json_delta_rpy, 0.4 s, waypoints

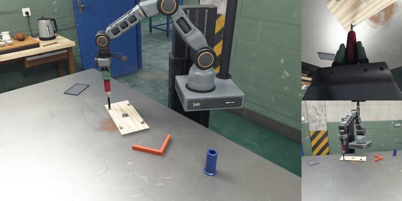R 51 -488 964, -2 0 -100, 100 -6 -2, 28. Base. Camera 1313 -374 1477, -88 8 -47, 9 100 -2

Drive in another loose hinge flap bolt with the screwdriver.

{"arm": {"position": {"x": -3.4, "y": 0.9, "z": 0.9}, "rotation": {"roll": 0.2, "pitch": -0.6, "yaw": 0.0}, "grip": 0.00}}
